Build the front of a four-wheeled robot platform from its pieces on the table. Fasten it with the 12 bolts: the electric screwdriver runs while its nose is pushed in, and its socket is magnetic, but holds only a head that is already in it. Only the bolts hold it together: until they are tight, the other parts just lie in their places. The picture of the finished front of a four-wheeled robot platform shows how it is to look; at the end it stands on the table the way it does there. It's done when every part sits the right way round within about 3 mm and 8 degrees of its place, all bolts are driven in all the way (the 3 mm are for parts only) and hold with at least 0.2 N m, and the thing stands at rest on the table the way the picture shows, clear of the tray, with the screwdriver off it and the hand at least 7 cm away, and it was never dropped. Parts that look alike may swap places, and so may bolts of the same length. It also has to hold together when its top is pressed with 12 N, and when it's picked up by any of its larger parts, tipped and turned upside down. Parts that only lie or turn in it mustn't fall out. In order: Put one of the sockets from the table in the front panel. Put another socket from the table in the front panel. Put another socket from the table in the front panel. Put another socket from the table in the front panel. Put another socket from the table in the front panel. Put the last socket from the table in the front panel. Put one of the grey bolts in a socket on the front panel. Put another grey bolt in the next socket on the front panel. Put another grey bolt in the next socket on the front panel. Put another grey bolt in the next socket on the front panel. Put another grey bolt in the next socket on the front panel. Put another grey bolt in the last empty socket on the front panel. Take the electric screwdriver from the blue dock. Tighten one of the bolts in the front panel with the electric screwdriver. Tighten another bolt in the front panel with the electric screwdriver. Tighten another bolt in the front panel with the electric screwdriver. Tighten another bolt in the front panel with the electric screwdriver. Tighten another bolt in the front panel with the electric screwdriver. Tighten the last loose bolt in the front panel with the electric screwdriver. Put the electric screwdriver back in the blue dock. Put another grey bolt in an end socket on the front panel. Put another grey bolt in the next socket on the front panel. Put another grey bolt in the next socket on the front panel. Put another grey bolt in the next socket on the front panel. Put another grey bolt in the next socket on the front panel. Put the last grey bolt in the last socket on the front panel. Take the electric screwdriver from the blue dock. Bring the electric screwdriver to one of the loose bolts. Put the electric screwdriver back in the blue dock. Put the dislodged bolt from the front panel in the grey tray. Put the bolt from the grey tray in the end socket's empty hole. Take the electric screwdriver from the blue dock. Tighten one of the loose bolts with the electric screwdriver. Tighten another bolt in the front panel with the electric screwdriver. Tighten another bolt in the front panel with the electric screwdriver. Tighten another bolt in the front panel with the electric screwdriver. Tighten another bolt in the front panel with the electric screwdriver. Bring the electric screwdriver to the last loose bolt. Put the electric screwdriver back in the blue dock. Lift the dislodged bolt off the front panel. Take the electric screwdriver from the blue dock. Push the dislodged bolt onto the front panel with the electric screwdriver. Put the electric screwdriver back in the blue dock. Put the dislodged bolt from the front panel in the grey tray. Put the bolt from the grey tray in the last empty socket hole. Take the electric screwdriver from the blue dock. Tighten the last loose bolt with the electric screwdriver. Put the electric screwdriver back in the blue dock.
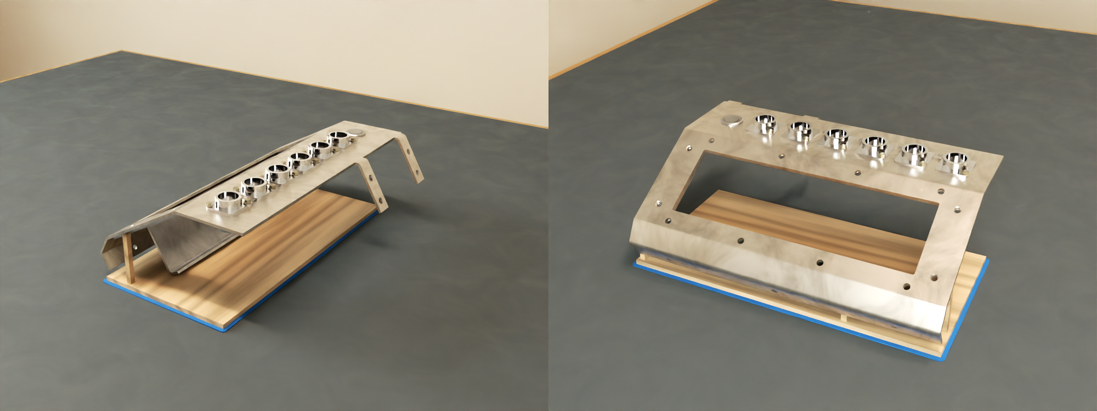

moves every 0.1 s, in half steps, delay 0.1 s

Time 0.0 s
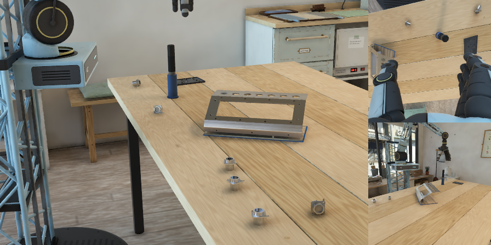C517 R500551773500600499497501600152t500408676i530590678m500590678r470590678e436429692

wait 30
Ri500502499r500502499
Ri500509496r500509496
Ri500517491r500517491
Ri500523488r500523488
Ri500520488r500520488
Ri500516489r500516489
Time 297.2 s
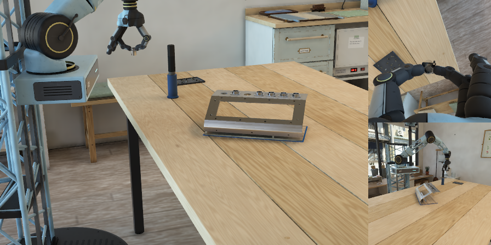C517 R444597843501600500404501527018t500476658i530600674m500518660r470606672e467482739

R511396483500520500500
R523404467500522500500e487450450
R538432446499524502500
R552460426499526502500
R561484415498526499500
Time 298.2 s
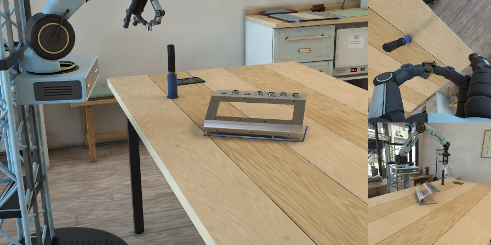C517 R465570813500600500425500566018t500476658i530600674m500518660r470606672e462457706

R557498410500530500500t500503499
R559498411500530500500
R560498412497530500500
R562500414497530500500
R562500414500530500500
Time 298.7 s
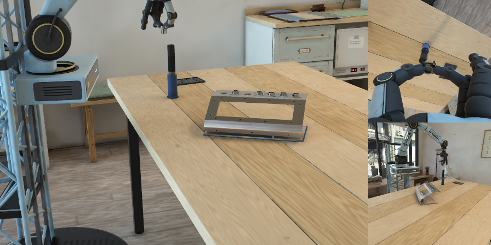C517 R481570789500600500446500584018t500476658i530600674m500518660r470606672e456449688

R564500410500530500500
R563502409497530500500e485488456
R559500414497530500500
R556500414498530499500
R558500415498528499500
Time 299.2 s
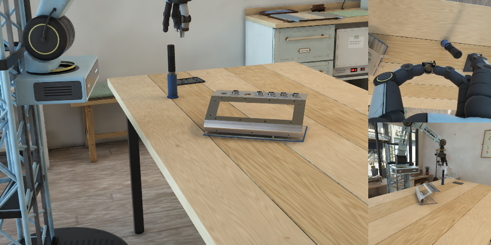C517 R498571765500600500472500596018t500476658i530600674m500518660r470606672e451445675

R561500415500528500500
R562500414500526500500
R560498412498526499500
R558496413498526499500
R559496414497524500500
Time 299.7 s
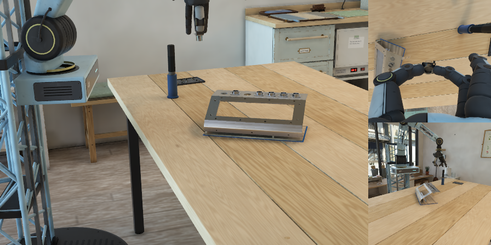C517 R514571742500600500498500600018t500476658i530600674m500518660r470606672e447443667

R560498412500522500500e509506468
R563500412500522500500
R562500411498520499500
R562500411498518499500
R562502411498516499500
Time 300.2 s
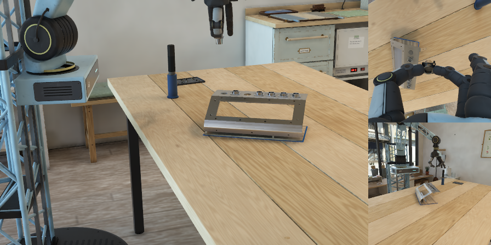C517 R531570718500600500519500598018t500476658i530600674m500518660r470606672e449444659

R562506411498514499500
R559514417498510499500
R552538426
R541562438
R525584461e550536471
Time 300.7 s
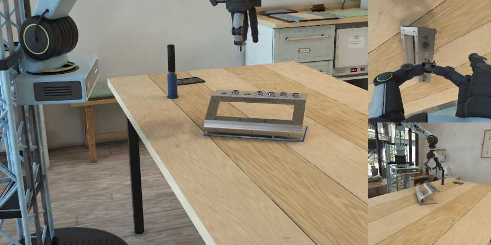C517 R547575696500600499529501596018t500476658i530600674m500518660r470606672e456449651

R510596482
R502600494
R499592502
R497568503
R497542503
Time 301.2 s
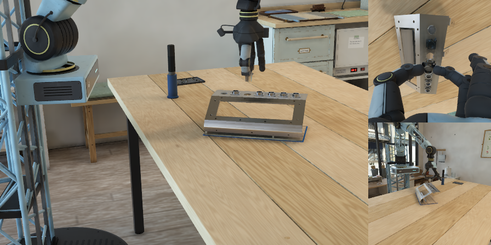C517 R550599690500600499529501596018t500476658i530600674m500518660r470606672e470459647

R496520502500500500500
hold
hold
hold
hold
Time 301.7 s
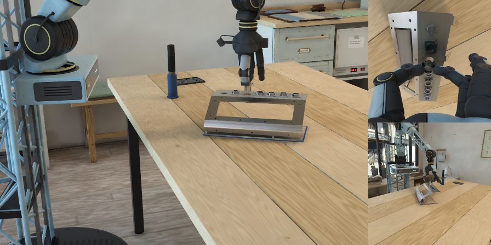C517 R550605690500600499529501596018t500476658i530600674m500518660r470606672e473461647

hold
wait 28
R500502500502502504500
R502504501505502512500
R502508501506502518500
R502510501507504519500
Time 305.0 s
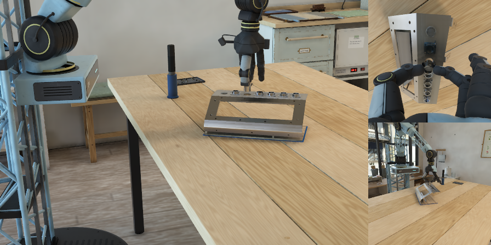C517 R550606691494600501530500595018t500476658i530600674m500518660r470606672e475463646

R504508501509504523500
R508506496511502530500
R509508495511500527500
R504508498507500516500
R500506500502500507500
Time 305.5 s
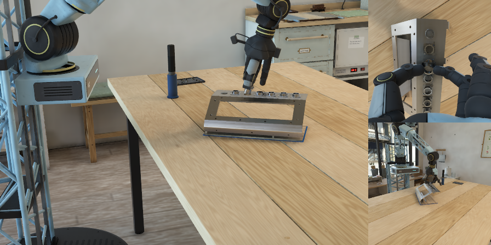C517 R551608690472596510532500595018t500476658i530600674m500518660r470606672e485475639

R503504500
R504502498
R503500497
R501500498497500495500
R497502500493500484500
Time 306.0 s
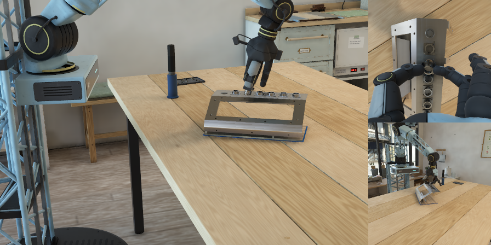C517 R551609690471595510532500595018t500476658i530600674m500518660r470606672e487478639

R493502502492500475500
R492502504492500472500
R492502504491500474500
R492502504489500473500
R495502503492500478500
